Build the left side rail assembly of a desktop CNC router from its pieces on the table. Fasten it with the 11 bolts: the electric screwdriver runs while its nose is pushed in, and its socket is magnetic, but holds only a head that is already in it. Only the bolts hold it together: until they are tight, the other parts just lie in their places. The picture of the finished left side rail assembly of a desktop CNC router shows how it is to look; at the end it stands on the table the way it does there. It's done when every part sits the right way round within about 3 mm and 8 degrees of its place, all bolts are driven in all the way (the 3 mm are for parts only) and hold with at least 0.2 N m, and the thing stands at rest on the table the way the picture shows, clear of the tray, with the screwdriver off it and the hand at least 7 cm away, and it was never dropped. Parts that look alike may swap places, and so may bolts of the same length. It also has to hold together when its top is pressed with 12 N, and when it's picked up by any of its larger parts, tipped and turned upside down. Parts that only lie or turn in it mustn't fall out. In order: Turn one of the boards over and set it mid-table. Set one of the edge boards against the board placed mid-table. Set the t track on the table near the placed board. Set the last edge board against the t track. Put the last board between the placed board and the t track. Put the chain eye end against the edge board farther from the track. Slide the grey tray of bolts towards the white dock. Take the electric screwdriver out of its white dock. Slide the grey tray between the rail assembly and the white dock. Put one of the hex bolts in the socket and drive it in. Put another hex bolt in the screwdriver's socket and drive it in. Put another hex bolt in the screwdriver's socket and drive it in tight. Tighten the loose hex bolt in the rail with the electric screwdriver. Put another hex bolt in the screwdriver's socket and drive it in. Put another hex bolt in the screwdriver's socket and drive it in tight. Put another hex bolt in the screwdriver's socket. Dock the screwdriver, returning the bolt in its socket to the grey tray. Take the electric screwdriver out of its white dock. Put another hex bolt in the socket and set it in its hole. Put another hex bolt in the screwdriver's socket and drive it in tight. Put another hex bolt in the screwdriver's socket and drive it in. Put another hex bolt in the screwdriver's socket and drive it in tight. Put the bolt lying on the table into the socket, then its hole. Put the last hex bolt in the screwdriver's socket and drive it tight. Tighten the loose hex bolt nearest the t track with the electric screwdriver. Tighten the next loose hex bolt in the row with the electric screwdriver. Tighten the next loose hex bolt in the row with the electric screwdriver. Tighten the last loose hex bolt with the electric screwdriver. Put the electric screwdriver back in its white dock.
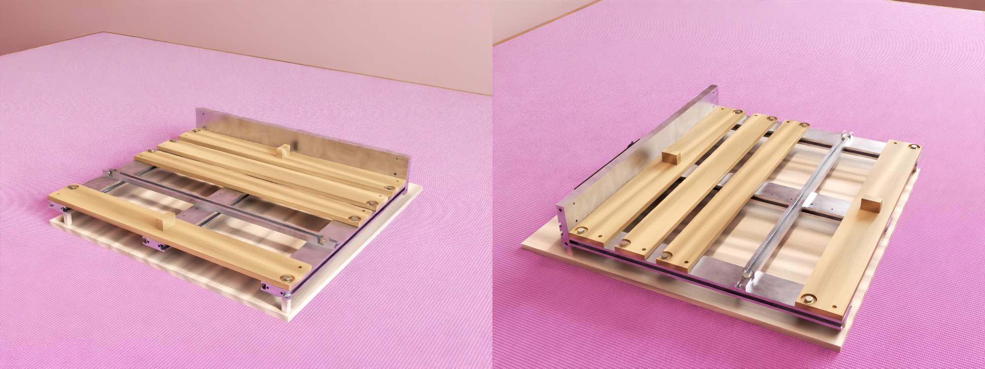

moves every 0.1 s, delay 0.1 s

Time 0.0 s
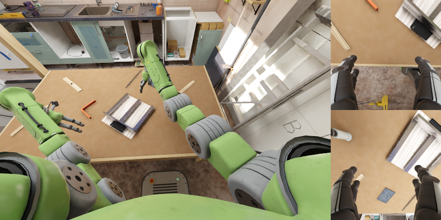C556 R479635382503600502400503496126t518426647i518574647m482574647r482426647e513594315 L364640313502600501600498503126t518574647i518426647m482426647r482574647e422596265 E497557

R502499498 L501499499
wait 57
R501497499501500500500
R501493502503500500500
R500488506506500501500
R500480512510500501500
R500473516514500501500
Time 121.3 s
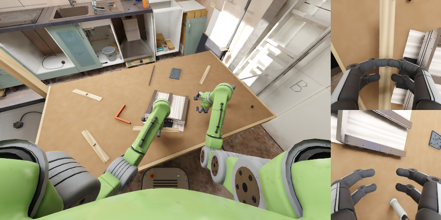C558 R558657361488592537503463593042t518471631i518529631m482528630r482471630e553640272 L486667322481598502507500600000t518508630i518497630m482480630r482520630e457624258 E500558

L517496543501506500500
L519499545501506500500
L519505544501506500500
L519509544502505500500
L517513540502505500500
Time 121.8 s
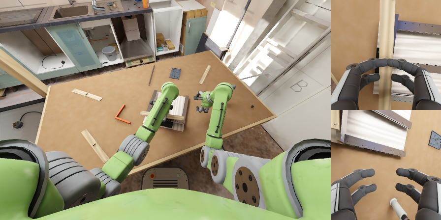C558 R558657361488592537503463593042t518471631i518529631m482528630r482472630e553639272 L496665345481598503518501598000t518508630i518497630m482480630r482520630e468618279 E500558

L515517535502505500500
L510519525
L505519515502502499500
L501515506
L499510501
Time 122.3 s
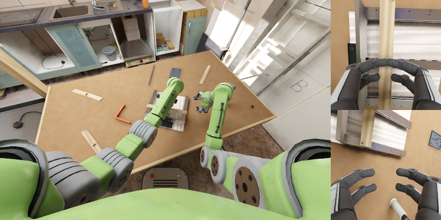C558 R558657361488592537503463593042t518471631i518529631m482528630r482472630e553640271 L503674361480598504524500597000t518508630i518497630m482480630r482520630e476615293 E500558

L499505499
L499502498
hold
hold
hold
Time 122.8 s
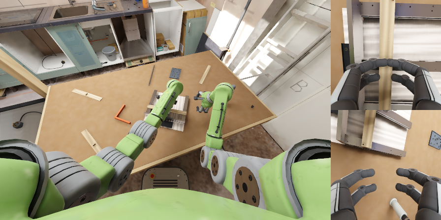C558 R558657361488592537503463593042t518471631i518529631m482528630r482472630e553640272 L503677362481598506524499597000t518508630i518497630m482480630r482520630e475616293 E500558

hold
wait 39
L500501499
L500503499501501501500
L500505499501501502500
L499505498
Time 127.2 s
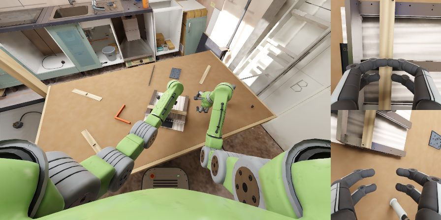C558 R558657361488592537503463593042t518471631i518529631m482528630r482472630e553639272 L503678362480598507525499597000t518508630i518497630m482480630r482520630e476616293 E500558

L499504498
L499504499
hold
L498501499
L498501499
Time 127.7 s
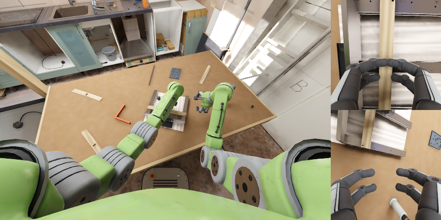C558 R558657361488592537503463593042t518471631i518529631m482528630r482472630e553639272 L503680362479598507525499597000t518508630i518497630m482480630r482520630e476617293 E500558

L499501499
L500501499
hold
hold
hold
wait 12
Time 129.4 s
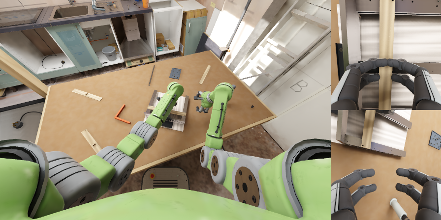C558 R558657361488592537503463593042t518471631i518529631m482528630r482472630e553639272 L503681362479598507525499597000t518508630i518497630m482480630r482520630e476617293 E500558

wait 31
Lt500499498i500503497m500507497r500493497
Lt500509502i500490500m500500499r500500499
Lt500518501i500478501m500494500r500507500
Lt500518501i500477501m500492500r500508500
L499500499m500493501
hold
L499499499t500501500
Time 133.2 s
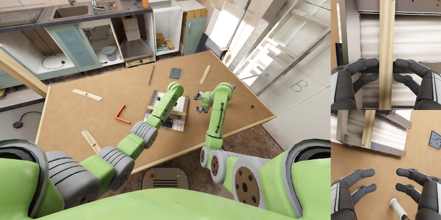C558 R558657361488592537503463593042t518471631i518529631m482528630r482472630e553640272 L503681362479598507525499597035t518527631i518475630m482474630r482526630e476617293 E500558

hold
hold
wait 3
L499495499
L499490499
L499482499
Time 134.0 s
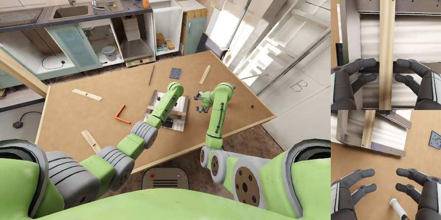C558 R558657361488592537503463593042t518471631i518529631m482528630r482472630e553639272 L503680362479598507525499597039t518528631i518473630m482473631r482528630e476617292 E500558

L499474499
L500470499
L501471500
L500476501
L499483500
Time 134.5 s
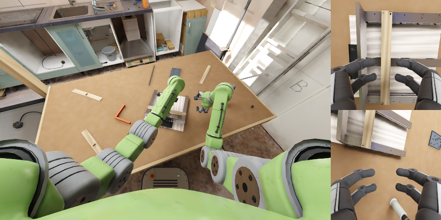C558 R558657361488592537503463593042t518471631i518529631m482528630r482472630e553639272 L503668362479598507525498597039t518528631i518473630m482473631r482528630e476613293 E500558

L498491499
hold
hold
hold
hold
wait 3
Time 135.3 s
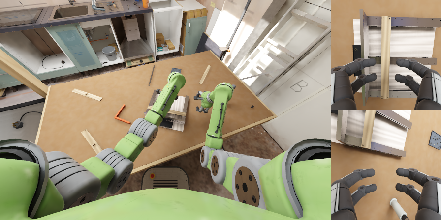C558 R558657361488592537503463593042t518471631i518529631m482528630r482472630e553639272 L503663362479598507525499597039t518528631i518473630m482473631r482528630e476612293 E500558

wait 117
B501499505
B502496518
B502491535
B503488550
B505485560
B506484565
